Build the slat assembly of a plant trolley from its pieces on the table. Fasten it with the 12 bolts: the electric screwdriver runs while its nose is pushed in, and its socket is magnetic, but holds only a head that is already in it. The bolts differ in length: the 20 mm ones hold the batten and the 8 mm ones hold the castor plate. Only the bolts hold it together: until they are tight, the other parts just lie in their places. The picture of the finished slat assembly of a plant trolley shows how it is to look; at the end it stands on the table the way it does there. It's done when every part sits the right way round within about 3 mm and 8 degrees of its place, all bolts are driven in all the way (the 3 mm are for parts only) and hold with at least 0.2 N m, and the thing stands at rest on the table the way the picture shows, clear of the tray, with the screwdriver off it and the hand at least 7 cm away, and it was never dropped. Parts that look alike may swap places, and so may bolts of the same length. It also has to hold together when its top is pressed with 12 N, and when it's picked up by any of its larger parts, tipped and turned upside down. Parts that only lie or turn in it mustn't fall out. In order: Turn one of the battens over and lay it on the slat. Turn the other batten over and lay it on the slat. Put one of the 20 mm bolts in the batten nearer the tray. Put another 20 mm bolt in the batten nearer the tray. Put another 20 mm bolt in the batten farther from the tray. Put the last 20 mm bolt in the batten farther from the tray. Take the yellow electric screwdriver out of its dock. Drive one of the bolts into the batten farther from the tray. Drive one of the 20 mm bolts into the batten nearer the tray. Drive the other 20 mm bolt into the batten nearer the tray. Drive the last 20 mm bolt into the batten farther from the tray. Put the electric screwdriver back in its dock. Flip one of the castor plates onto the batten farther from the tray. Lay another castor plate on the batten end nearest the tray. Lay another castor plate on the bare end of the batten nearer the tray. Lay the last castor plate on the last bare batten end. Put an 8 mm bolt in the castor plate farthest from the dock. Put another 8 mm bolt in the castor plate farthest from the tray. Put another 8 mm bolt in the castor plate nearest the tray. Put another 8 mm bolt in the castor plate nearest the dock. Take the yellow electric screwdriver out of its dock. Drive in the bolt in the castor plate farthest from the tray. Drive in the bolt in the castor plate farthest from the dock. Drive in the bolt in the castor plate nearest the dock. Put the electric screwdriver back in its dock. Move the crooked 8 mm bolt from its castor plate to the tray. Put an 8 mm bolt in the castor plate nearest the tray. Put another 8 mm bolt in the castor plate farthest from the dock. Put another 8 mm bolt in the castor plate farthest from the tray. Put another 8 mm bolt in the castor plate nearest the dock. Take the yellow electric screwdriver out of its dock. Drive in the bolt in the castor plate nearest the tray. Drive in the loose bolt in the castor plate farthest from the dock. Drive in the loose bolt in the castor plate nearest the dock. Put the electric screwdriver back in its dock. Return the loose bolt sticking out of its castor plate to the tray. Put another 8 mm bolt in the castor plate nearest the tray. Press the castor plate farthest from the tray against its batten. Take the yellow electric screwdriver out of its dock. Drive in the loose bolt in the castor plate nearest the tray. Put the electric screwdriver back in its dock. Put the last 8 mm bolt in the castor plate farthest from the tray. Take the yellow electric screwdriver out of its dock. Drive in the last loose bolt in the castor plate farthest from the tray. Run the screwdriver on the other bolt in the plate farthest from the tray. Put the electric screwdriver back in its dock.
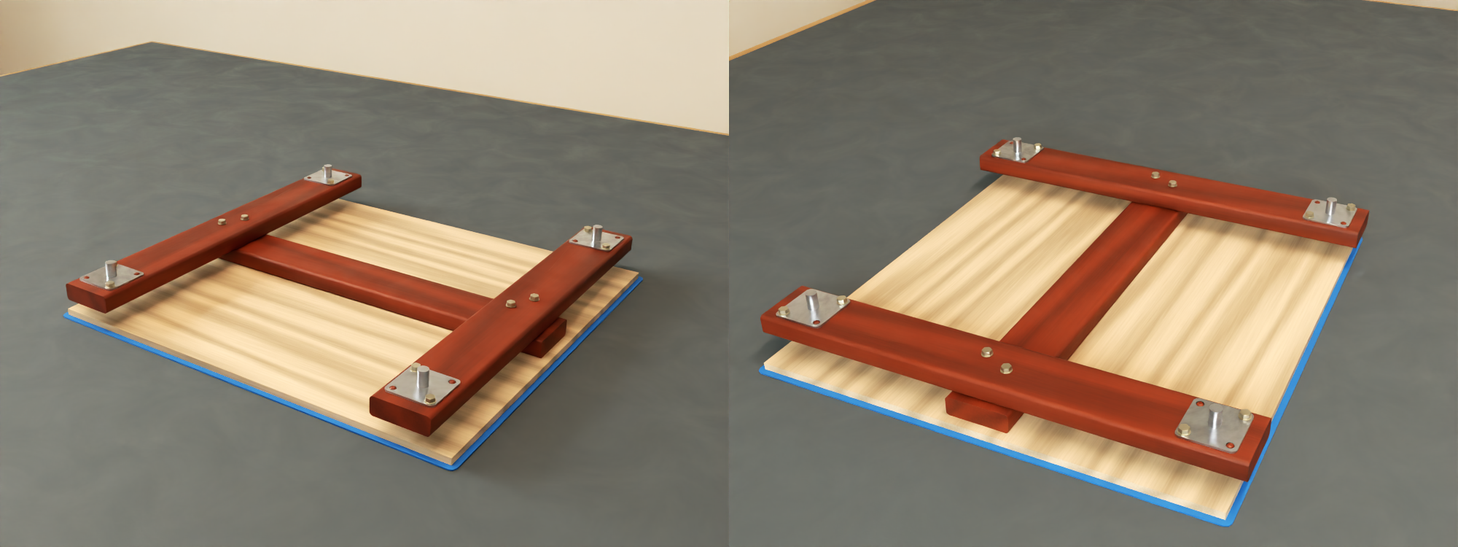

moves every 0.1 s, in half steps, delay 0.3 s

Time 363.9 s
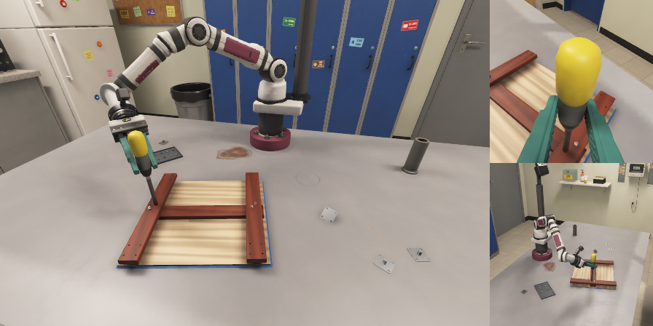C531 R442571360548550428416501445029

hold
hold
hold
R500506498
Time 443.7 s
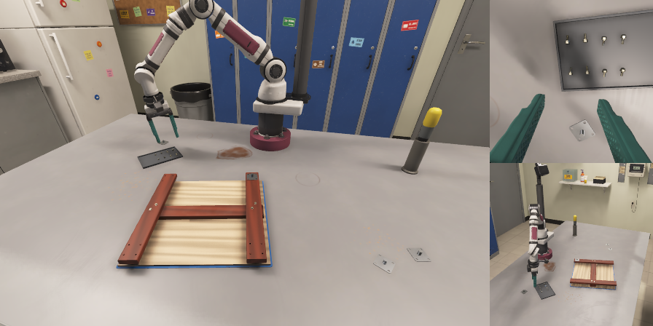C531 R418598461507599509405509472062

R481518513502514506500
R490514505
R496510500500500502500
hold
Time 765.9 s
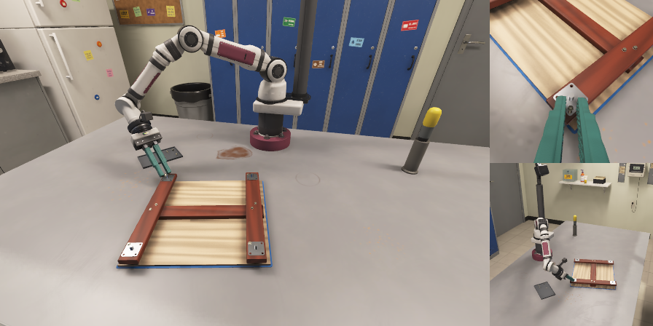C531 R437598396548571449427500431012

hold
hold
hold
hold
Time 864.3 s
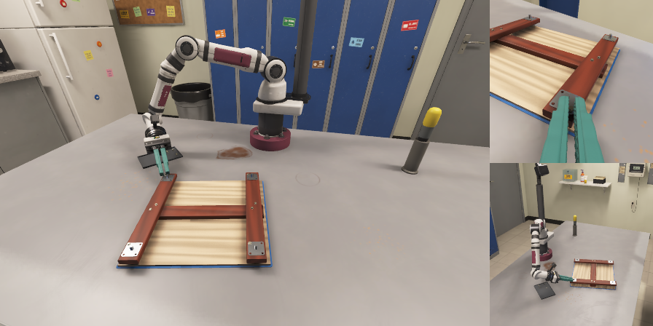C531 R436598396537537415408501460006

hold
hold
hold
hold
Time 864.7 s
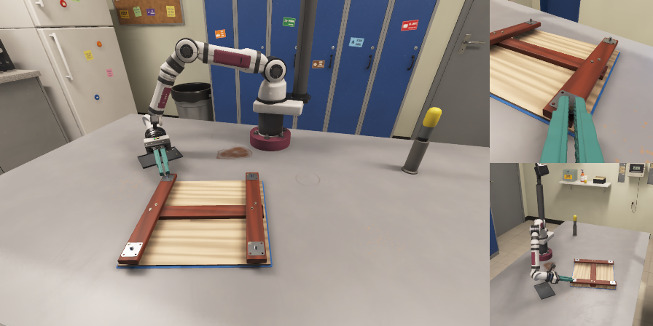C531 R436598396537536414408501460006

hold
hold
hold
hold
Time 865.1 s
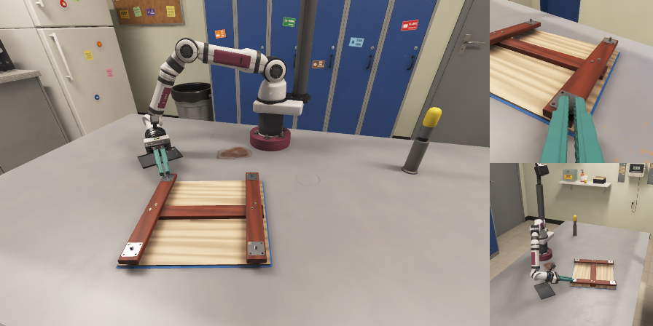C531 R436598396537536414408501460006

hold
hold
hold
hold
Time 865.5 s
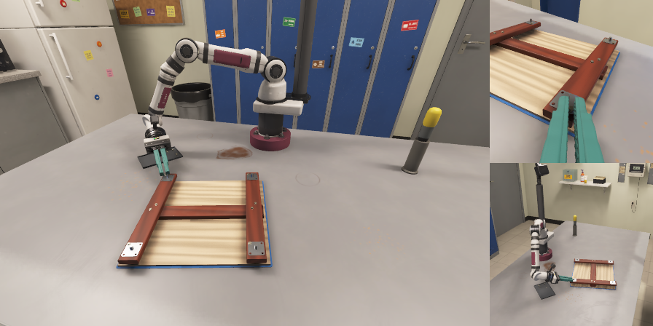C531 R436598396537536414408501460006

hold
hold
R502502500
hold
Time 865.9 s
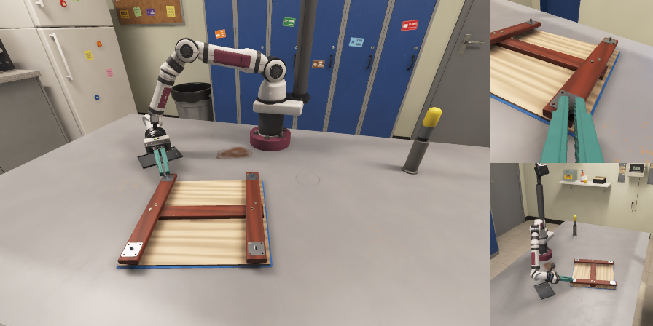C531 R436598396537536414408501460006

hold
R500502500500500500514
R500502500500500500506
hold
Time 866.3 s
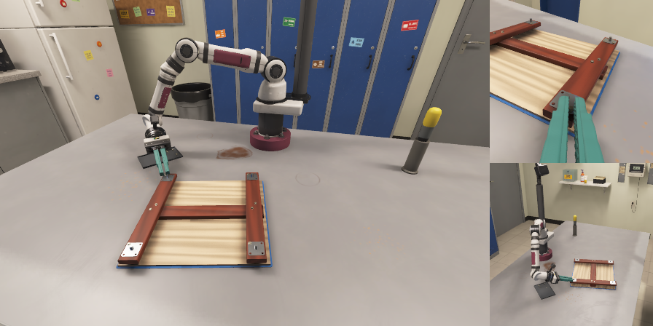C531 R436598396537536414408501461006

hold
hold
hold
R500498500
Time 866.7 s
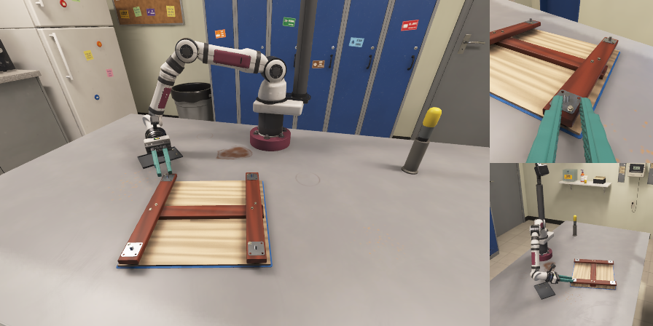C531 R436598396537536414408501461012

R500494500
R498492504502500500500
R497488510504500502504
R493486519510500503500
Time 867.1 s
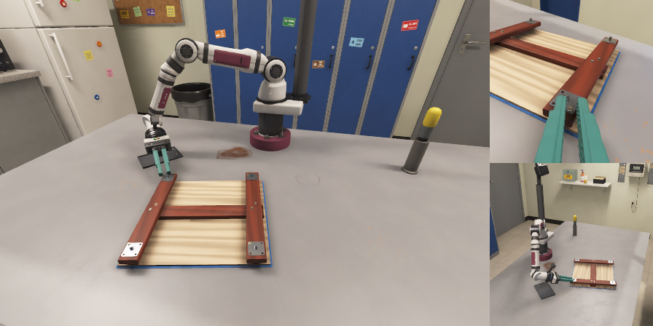C531 R436598396537536414408501461012

R488488529515500507500
R486490531515500507500
R490494525510500505500
R493496515508498501500
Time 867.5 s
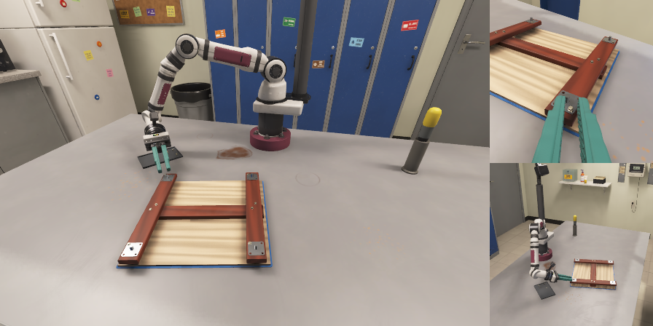C531 R435595399536541416408501461016

R496498506
R498498502502500500503
R498500502500500502500
R500500500500500502496
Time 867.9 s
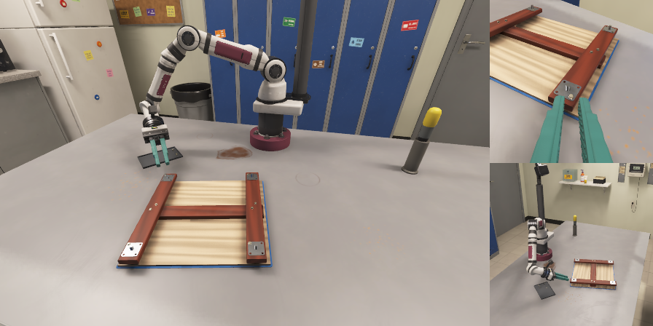C531 R433594404535548420408501460016

R500500500500500500500
hold
hold
hold
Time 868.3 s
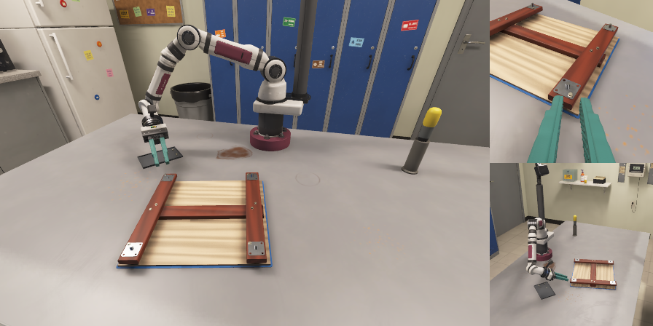C531 R433594404535549420408501460019

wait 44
R500500500498498502500
R500500504498494504500
R501500508497486508500
R499498512491476515500
R499496518489468519500
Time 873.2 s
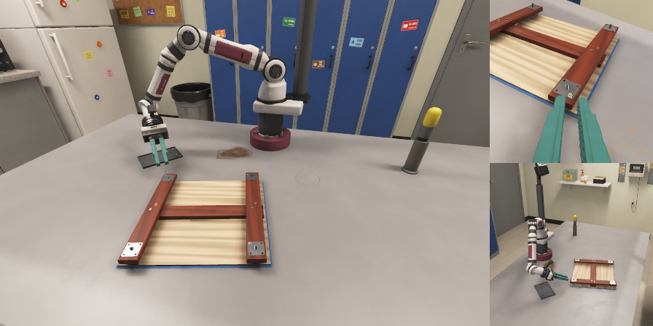C531 R433594404535549420408500460014

R500494524486460525500
R500496530484452529504
R498498534484448531500
R496500536484448531500
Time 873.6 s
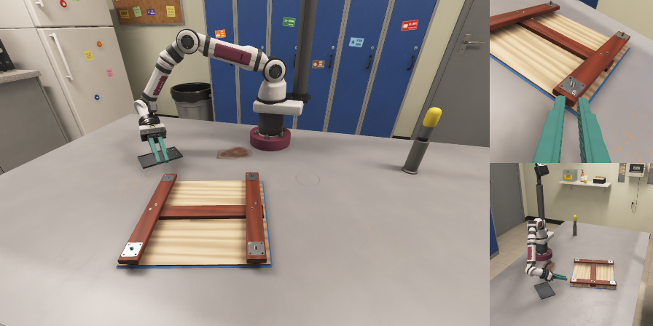C531 R433593407545548425419486443014

R496502536482448531497
R496502534482446533500
R494500534482446533500
R494502536482448531500
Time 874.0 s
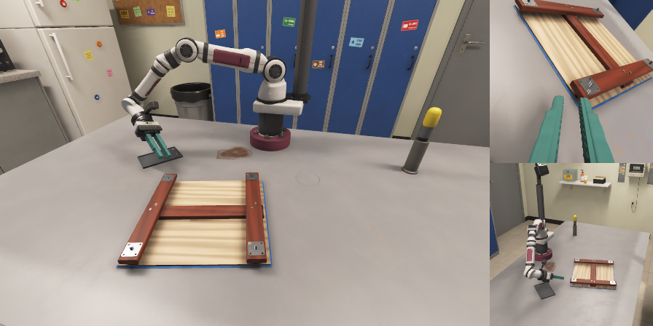C531 R432593414558551437446465423018

R494502536484448531500
R494504534484448533500
R492506533484446533500
R490506535484446531500
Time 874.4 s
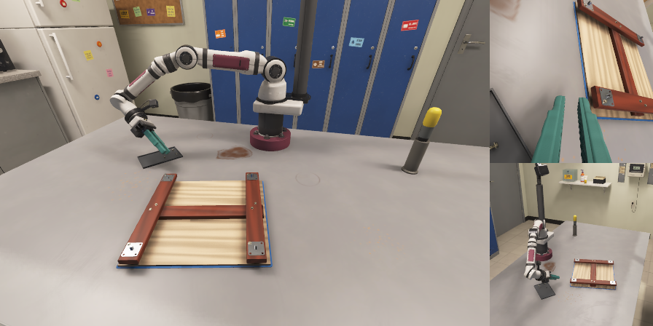C531 R431593423566560456495445417015

R488506535482446531500
R488506535482446533500
R486504535484446533500
R486504533484446531500
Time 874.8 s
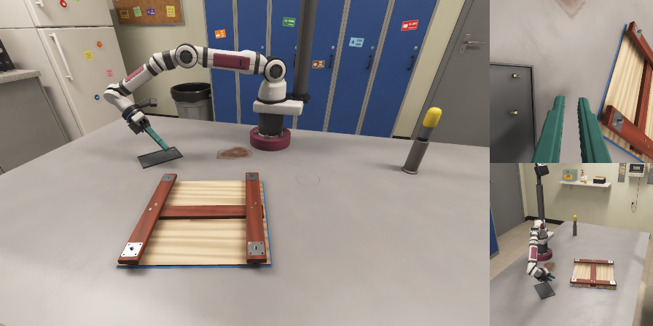C531 R429594430564572474540439431015

R486504533484448531500
R484504533482448533500
R484504531482446533500
R484504529484446533500
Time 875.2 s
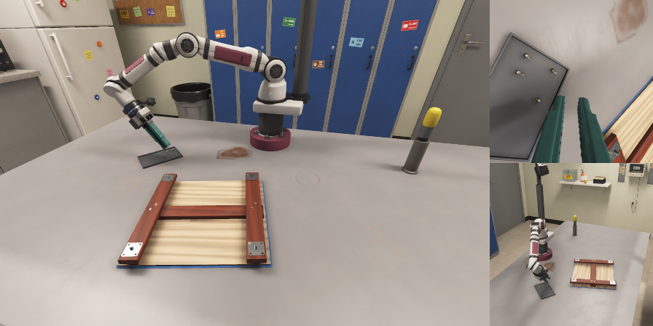C531 R427595437555582486572445458015

R484504531484448533500
R484504531482448531500
R484506529482448531500
R484508525484452531500
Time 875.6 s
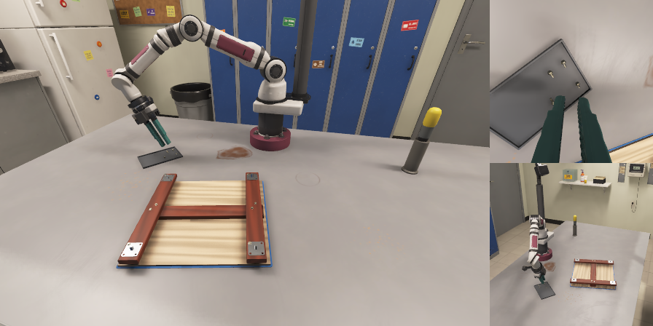C531 R423596443538592493592462498015

R487510521488460527500
R489514519491468521500
R491518515495476514500
R493516511497486510500
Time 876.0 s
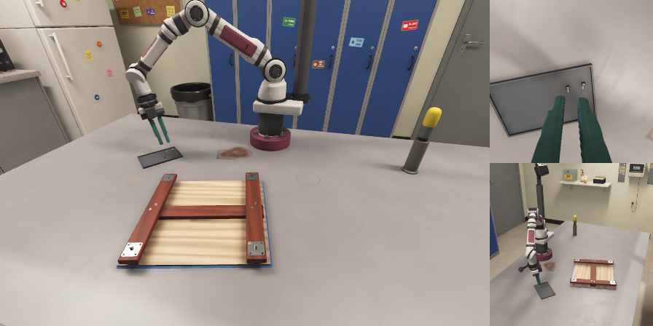C531 R420598450516598490591489540015

R496514504498494506500
R498510500
R500506500
hold
